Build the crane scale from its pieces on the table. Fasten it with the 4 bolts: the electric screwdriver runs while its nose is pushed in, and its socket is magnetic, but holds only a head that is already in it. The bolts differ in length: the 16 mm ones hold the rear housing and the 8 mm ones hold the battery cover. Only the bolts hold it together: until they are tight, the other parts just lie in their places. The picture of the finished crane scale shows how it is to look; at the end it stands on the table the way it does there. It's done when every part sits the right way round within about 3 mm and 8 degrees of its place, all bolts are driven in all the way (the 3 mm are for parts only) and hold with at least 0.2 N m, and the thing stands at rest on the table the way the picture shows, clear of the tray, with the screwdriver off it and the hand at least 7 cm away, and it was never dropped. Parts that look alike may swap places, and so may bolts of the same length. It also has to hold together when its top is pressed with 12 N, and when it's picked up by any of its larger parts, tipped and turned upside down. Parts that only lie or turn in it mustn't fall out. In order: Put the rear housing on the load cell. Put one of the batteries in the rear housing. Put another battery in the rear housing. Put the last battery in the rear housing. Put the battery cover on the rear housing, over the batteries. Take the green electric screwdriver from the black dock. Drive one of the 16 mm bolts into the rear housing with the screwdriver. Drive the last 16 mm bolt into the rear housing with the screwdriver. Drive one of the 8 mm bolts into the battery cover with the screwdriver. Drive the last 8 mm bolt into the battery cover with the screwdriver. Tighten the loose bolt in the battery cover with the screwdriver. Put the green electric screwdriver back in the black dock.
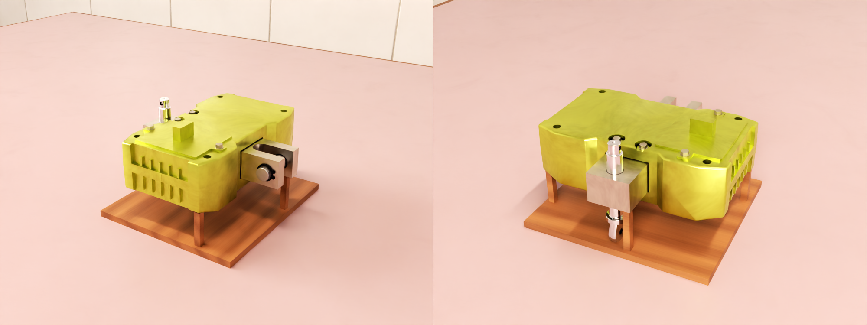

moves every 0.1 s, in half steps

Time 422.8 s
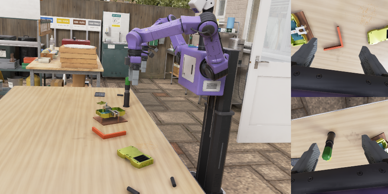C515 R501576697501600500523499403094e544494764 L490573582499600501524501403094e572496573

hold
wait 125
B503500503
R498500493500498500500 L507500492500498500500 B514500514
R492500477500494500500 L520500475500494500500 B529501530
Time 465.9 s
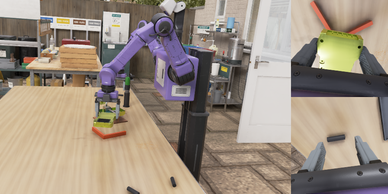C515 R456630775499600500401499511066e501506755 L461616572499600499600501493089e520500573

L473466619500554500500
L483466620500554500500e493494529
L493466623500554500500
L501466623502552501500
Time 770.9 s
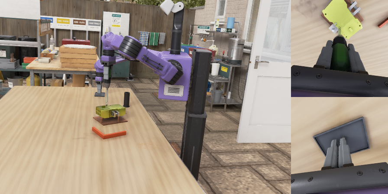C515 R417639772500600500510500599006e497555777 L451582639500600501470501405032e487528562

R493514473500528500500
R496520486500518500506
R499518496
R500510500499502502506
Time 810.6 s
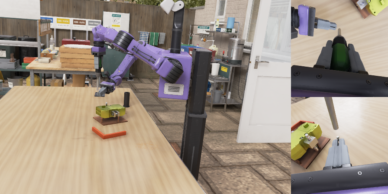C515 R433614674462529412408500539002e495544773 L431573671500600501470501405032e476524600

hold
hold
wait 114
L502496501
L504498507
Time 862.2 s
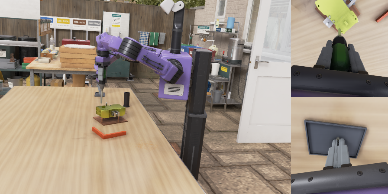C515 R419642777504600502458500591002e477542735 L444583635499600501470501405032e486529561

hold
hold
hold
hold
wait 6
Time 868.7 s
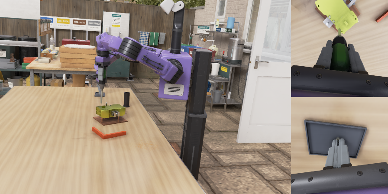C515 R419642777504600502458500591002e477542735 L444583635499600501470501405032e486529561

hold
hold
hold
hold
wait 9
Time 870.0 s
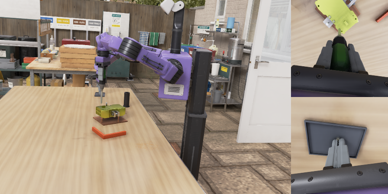C515 R419642777504600502458500591002e477542735 L444583635499600501470501405032e486529561

hold
hold
L501502502
L501506502
L501508502
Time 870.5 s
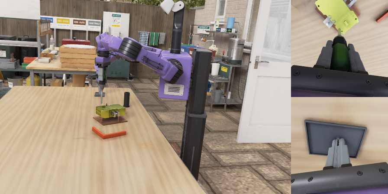C515 R419642777504600502458500591002e477542735 L444583635499600501470501405032e486530561

L501506502
L502504501
L500504500
L500504500
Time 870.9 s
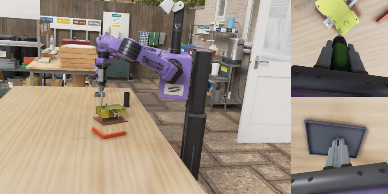C515 R419642777504600502458500591002e477542735 L444585635499600501470501405032e486530561

L500504500
L500504500
L500506500
hold
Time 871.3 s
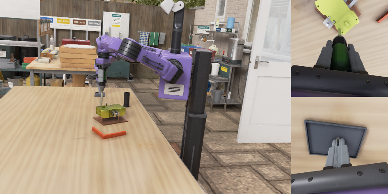C515 R419642777504600502458500591002e477542735 L444585635499600501470501405032e486530561

L500508500
hold
hold
R500500500 L500498500
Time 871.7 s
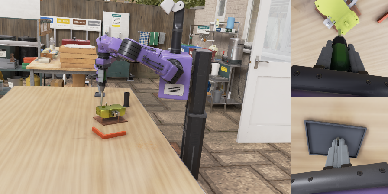C515 R419642777504600502458500591002e477542735 L444585635499600502470501405032e486530561

hold
L498500499
hold
hold
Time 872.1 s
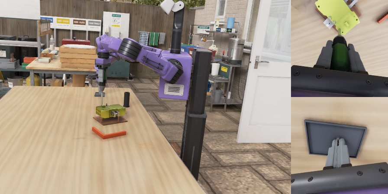C515 R419642777504600502458500591002e477542735 L444585635499600502470501405032e486530561

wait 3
L498508499
L498512499
L498512499
L499510498
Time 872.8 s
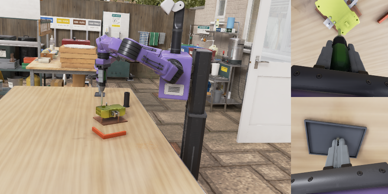C515 R419642777504600502458500591002e477542735 L444586635499600502470501405032e485530561

L499508498
hold
hold
hold
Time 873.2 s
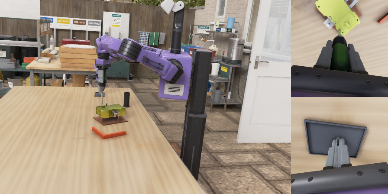C515 R419642777504600502458500591002e477542735 L444586635499600502470502405032e486531561

hold
hold
hold
L496508499
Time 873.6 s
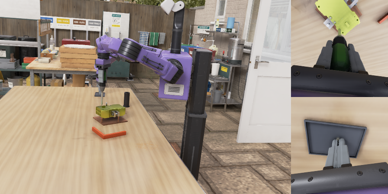C515 R419642777504600502458500591002e477542735 L444586635499600502470502405032e486531561

hold
hold
L499508498
hold
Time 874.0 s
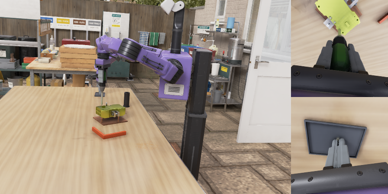C515 R419642777504600502458500591002e477542735 L444586635500600502470502405032e485531561

hold
hold
hold
hold
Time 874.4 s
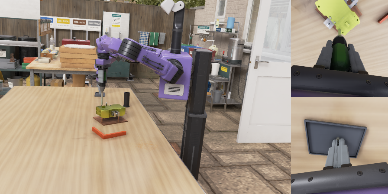C515 R419642777504600502458500591002e477542735 L444586635499600502470502405032e486531561

hold
L497508497
hold
hold
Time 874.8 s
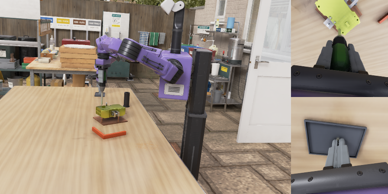C515 R419642777504600502458500591002e477542735 L444586635500600502470502405032e486531561

hold
L499508496
hold
L499508498
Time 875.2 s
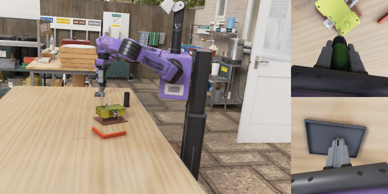C515 R419642777504600502458500591002e477542735 L444586635500600502470502405032e486531561

L498508499
L498508501
L498508501
hold
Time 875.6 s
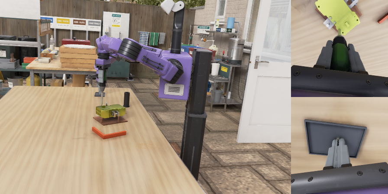C515 R419642777504600502458500591002e477542735 L444586635499600502470501405032e485530561

L496508499
L497508497
hold
hold
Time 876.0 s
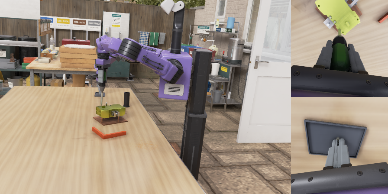C515 R419642777504600502458500591002e477542735 L444586635499600502470502405032e486530561

hold
hold
hold
hold
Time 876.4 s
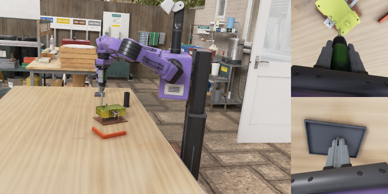C515 R419642777504600502458500591002e477542735 L444586635499600502470502405032e486530561

hold
hold
hold
L497510497
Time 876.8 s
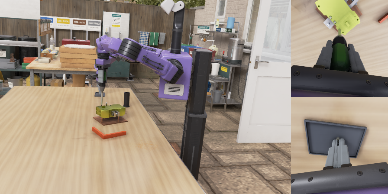C515 R419642777504600502458500591002e477542735 L444586635499600502470502405032e486530561

L497510495
L500510494
L502510494
hold
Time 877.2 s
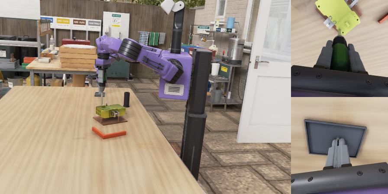C515 R419642777504600502458500591002e477542735 L444586635499600502470502405032e486531561

L501510498
L500510500
L499510502
L498510501
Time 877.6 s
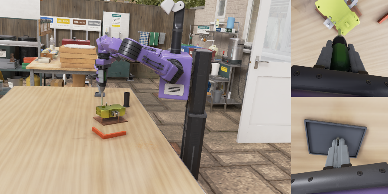C515 R419642777504600502458500591002e477542735 L444586635499600502470501405032e486530561

L496510501
L494510498
L497510497
L497510495
